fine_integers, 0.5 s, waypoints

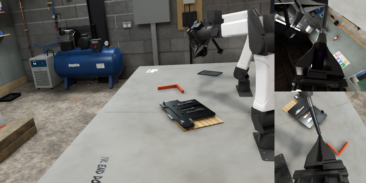R 327 -238 225, 40 60 -69, 92 -29 28, 2. L 328 -146 319, 69 -71 -14, 55 64 -53, 30. Camera 276 1222 540, 25 -91 -32, -97 -23 -10
32730,-23841,22522,-20808,-17171,-10977,176,32763,-14591,31891,2138,18066,-9927,2972

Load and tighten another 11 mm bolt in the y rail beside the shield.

32775,-24036,22322,-20943,-17225,-10875,1676,32748,-14612,31903,2148,18137,-9874,2001
